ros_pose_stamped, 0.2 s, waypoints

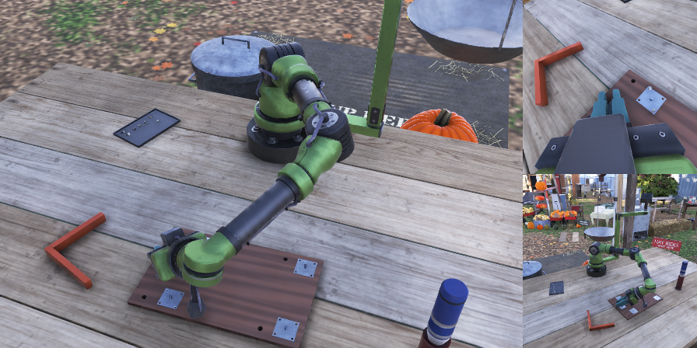R 437 -76 788, -46 -65 -61, -82 58 0, 13. Camera 966 331 1502, -72 -29 -64, -36 93 -1
pose: {position: {x: 0.4369, y: -0.0758, z: 0.7882}, orientation: {x: 0.412, y: -0.798, z: 0.203, w: 0.391}}
gripper: {position: 0.0127}

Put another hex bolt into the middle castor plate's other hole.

pose: {position: {x: 0.4327, y: -0.0781, z: 0.8004}, orientation: {x: 0.416, y: -0.801, z: 0.199, w: 0.383}}
